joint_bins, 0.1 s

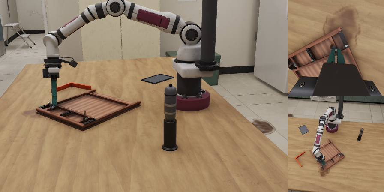R joints 8 64 58 -4 69 -45, 542 -27 797, 5 21 -98, 17 -96 -20, 6. Camera 360 1285 1254, -13 -94 -33, -99 14 -2

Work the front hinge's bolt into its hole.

127 132 126 129 125 129 0
